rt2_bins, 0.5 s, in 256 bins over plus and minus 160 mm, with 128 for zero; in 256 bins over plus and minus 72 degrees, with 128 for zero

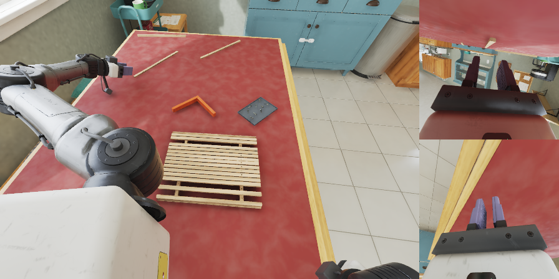R 405 19 65, 1 -1 -100, -84 -54 0, 16. L -157 874 58, 60 63 -50, -73 69 0, 36. Base. Head 85 54. Camera 166 73 554, 5 59 -81, 100 -9 0

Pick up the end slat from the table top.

0 128 128 128 128 128 128 213 138 139 120 128 128 128 183 128 128 128 128 128
